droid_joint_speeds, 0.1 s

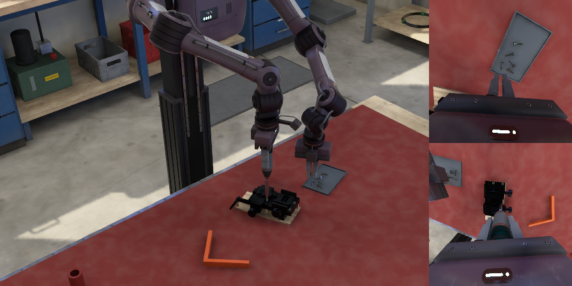R joints 97 20 -124 86 -59 8 -59, 509 -110 212, 0 0 -100, 58 -82 0, 34. L joints 40 14 -55 56 -70 -47 55, 497 93 57, 0 0 -100, 79 62 0, 8. Torso joints 875. Base. Camera 1619 -1061 1263, -68 47 -56, 59 80 -5

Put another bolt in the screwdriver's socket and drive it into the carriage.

[0.00, 0.00, 0.00, 0.00, 0.00, 0.00, 0.00, 1.00, 0.00, 0.00, 0.00, 0.00, 0.00, 0.00, 0.00, 0.92, 0.000, 0.000, 0.000, 0.00]
